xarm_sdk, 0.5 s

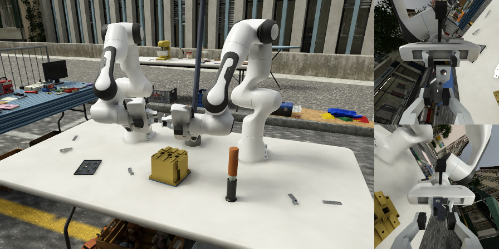R 435 -18 307, -26 97 -3, 48 15 86, 32. L 454 41 298, 23 -97 2, -48 -14 -86, 17. Camera 1435 523 689, -87 -34 -35, -36 93 0
right.set_servo_cartesian([434.7, -18.3, 307.1, 92.0, -30.1, -166.1])
right.set_gripper_position(343)
left.set_servo_cartesian([454.5, 40.7, 298.3, -88.4, -30.1, -167.2])
left.set_gripper_position(181)

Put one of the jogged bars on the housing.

right.set_servo_cartesian([423.8, 14.4, 306.7, 90.3, -30.3, -165.2])
left.set_servo_cartesian([454.5, 39.7, 299.0, -88.4, -30.1, -167.3])
left.set_gripper_position(77)
